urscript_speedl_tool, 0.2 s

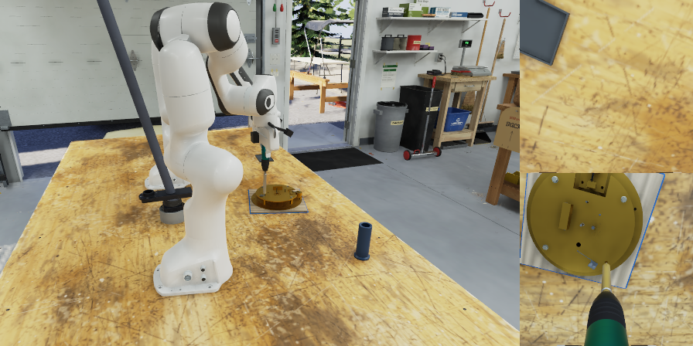R 23 425 1292, 3 100 1, 31 0 -95, 29. L 21 485 1722, 0 100 0, 62 0 -78, 60. Camera 654, 0 37 93, 100 0 0

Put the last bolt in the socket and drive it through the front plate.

speedl(in_tool([-0.002, 0.001, 0.025, 0.00, 0.00, 0.00]), a=5) # right
rq_move(252) # right
speedl(in_tool([0.000, 0.000, 0.000, 0.00, 0.00, 0.00]), a=5) # left
rq_move(65) # left
